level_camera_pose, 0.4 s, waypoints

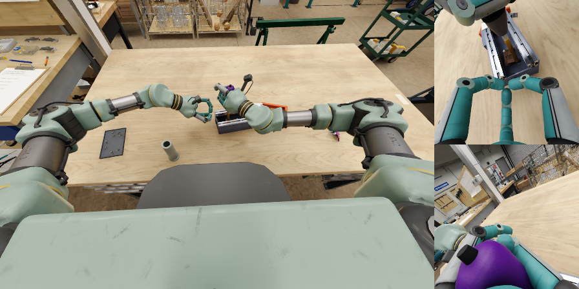R -6 396 484, -67 5 75, 36 90 26, 11, tips 0 3 136, -13 -8 57, 19 -13 85. L -29 509 444, 80 58 14, 22 -7 -97, 8, tips 0 12 133, 10 -6 133, -10 -6 132. Base. Camera 578, 0 87 49, 100 0 0
R498599371433505575536590526011t500500500i500500500m500500500 L493627361580558514522493403008t500500500i500500500m500500500 B500500500

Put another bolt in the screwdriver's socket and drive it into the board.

R500599372440505579538590523000t500502499i528521464m460513436 L493627361580559514522493403007t500499500i500501500
